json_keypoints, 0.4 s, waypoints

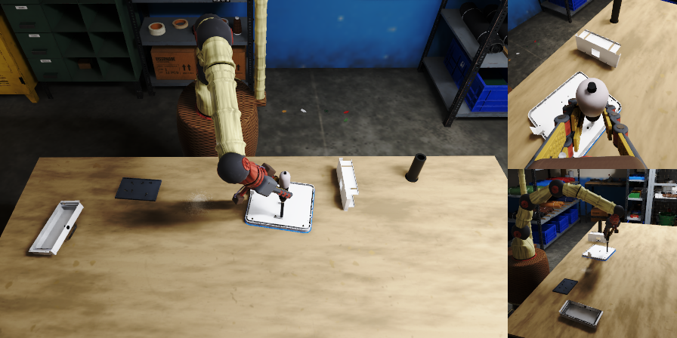R 605 261 925, -35 52 -78, 81 58 2, 29. Base. Camera 1373 171 1893, -66 0 -75, 0 100 0
{"arm": {"points": [647.5, 198.9, 1017.7, 585.2, 247.2, 924.0, 624.8, 275.6, 925.0]}, "base": [0.0, 0.0, 0.000]}

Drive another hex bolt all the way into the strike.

{"arm": {"points": [646.6, 199.0, 1013.1, 595.9, 255.5, 919.6, 612.2, 267.2, 919.9]}}
